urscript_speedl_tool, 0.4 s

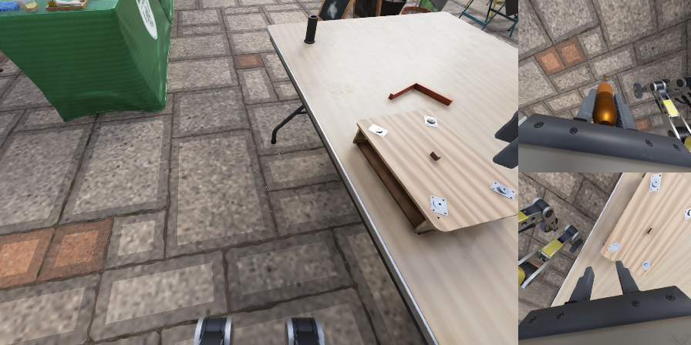R 305 201 201, 0 100 1, 56 0 83, 40. L -543 180 337, 0 100 0, 92 0 -39, 30. Base. Head 0 52. Camera 446, 0 79 62, 100 0 0

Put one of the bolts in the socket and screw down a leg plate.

speedl(in_tool([-0.051, -0.011, 0.000, 0.01, -0.01, 0.11]), a=5) # right
rq_move(162) # right
speedl(in_tool([0.084, 0.025, -0.001, -0.01, 0.00, 0.13]), a=5) # left
rq_move(254) # left
set_base([0.068, -0.006, -0.447])
set_head([0.00, 0.00])
